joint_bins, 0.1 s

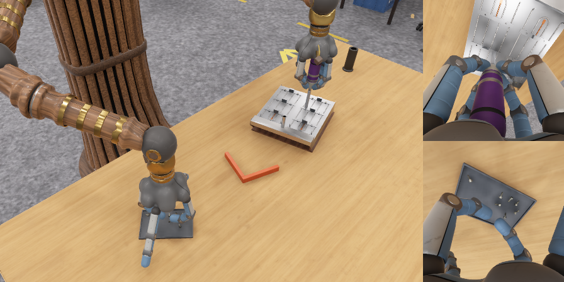R joints 47 74 -104 77 76 -73 5, 749 -336 793, -1 0 -100, 87 50 -1, 13, tips 0 -16 163, 146 0 158, 0 16 163, -146 0 158. L joints 51 64 -79 94 62 -100 118, 731 317 933, 5 1 -100, -15 -99 -2, 19, tips 0 20 177, 21 0 177, 1 -19 177, -17 0 177. Torso joints 366. Base. Camera 1260 -660 1630, -53 51 -68, 69 72 0

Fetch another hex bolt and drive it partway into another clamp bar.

128 128 128 128 128 128 128 17 128 128 128 128 128 128 128 128 128 128 128 128 128 128 128 128 128 128 127 6 128 128 128 128 128 128 128 128 128 128 128 128 128 128 128 128
